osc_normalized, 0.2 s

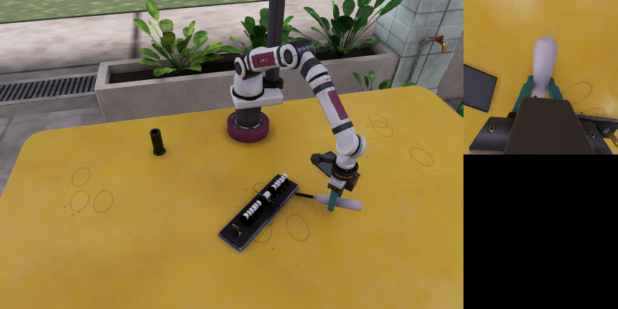R 469 165 54, -3 3 -100, 66 -75 -4, 30. Camera 1053 -237 860, -73 11 -68, 18 98 -2

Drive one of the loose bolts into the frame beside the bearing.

[0.021, 0.014, 0.015, 0.000, 0.000, 0.000, 1.00]
